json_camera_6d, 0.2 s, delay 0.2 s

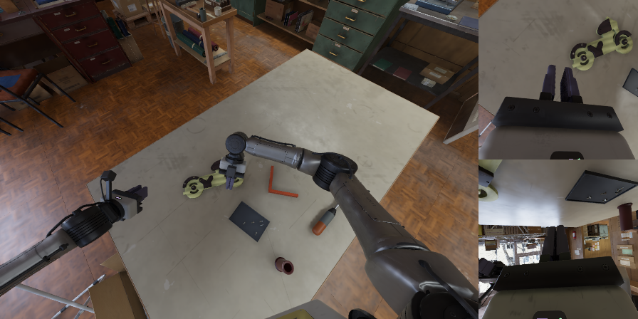R -37 100 636, -18 93 33, 98 20 -5, 2. L -342 113 561, 18 -29 94, 97 21 -12, 13. Base. Head -16 62. Camera 731, 0 -47 -88
{"right": {"position": [-0.037, 0.100, 0.636], "rotation": [0.111, -0.316, 0.942, 0.978, 0.203, -0.047], "gripper": 0.002}, "left": {"position": [-0.342, 0.113, 0.561], "rotation": [0.169, -0.933, -0.318, 0.970, 0.215, -0.115], "gripper": 0.013}, "base": [0.000, 0.000, 0.000], "head": [-0.275, 1.082]}

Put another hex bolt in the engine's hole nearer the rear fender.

{"right": {"position": [-0.038, 0.094, 0.636], "rotation": [0.172, -0.289, 0.942, 0.970, 0.219, -0.110], "gripper": 0.000}, "left": {"position": [-0.257, 0.112, 0.562], "rotation": [0.169, -0.933, -0.317, 0.970, 0.215, -0.116], "gripper": 0.013}, "base": [0.000, 0.000, 0.000], "head": [-0.276, 1.082]}
